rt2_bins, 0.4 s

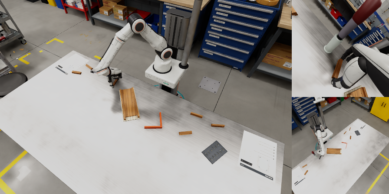R 362 -315 783, -2 10 -99, -98 -20 0, 59, tips 21 12 177, 21 121 178, 9 64 89, -14 61 79, -31 60 72. Base. Camera 1092 464 1847, -53 -33 -78, -52 85 0

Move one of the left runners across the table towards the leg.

0 128 128 128 128 128 128 134 128 122 128 128 133 128 128 128 130 128 127 129 128 127 129 128 128 128
